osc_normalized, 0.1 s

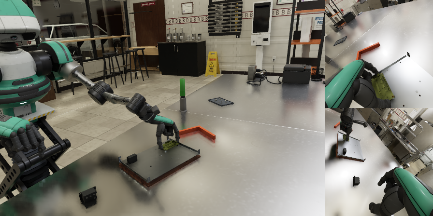R 559 -251 191, 14 9 -99, 81 57 17, 30, tips 16 15 125, 15 77 125, 6 44 74, -10 40 66, -22 39 59. L 700 218 36, 18 -5 -98, -37 -93 -2, 47, tips 16 -4 124, 15 -87 126, 6 -45 63, -10 -43 56, -22 -42 51. Base. Camera 1155 -510 484, -52 79 -32, 85 53 -6

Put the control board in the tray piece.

[0.000, 0.000, 0.000, 0.000, 0.000, 0.000, 0.38, 0.000, 0.000, 0.000, 0.000, 0.000, 0.000, 0.000, 0.000, 0.000, 0.000, 0.000, 0.000, 0.000, 0.000, 0.000, 0.000, 0.000, 0.000, 0.000, 0.000, 0.000, 0.08, 0.000, 0.061, -0.001, -0.005, -0.059, 0.000, 0.000, 0.000, 0.000, 0.000, 0.000, 0.000, 0.000, 0.000, 0.000, 0.000, 0.000, 0.000]
